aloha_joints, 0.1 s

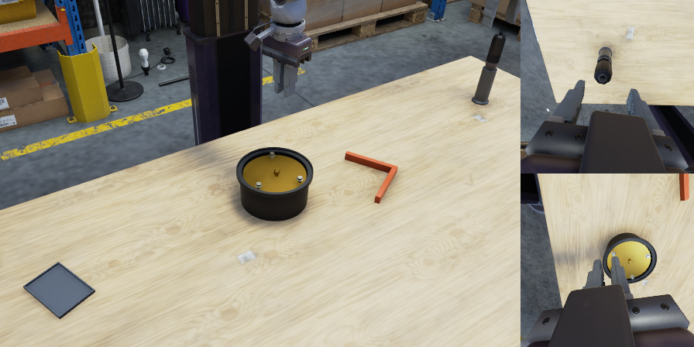R joints -6 30 44 89 1 17 -101, 410 -148 988, -1 0 -100, 96 29 -1, 16. L joints 44 70 -11 81 1 39 -54, 425 538 1006, 1 0 -100, -17 -99 0, 70. Torso joints 892. Base. Camera 1212 -705 1517, -67 41 -62, 52 85 0
[0.765, 1.225, -0.185, 1.419, 0.014, 0.683, -0.941, 0.74, -0.103, 0.528, 0.773, 1.553, 0.019, 0.288, -1.768, 0.17, 0.892, 0.000, 0.000, 0.000]

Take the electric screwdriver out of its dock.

[0.779, 1.245, -0.194, 1.376, 0.009, 0.710, -0.951, 0.74, -0.102, 0.528, 0.773, 1.553, 0.021, 0.289, -1.772, 0.17, 0.892, 0.000, 0.000, 0.000]
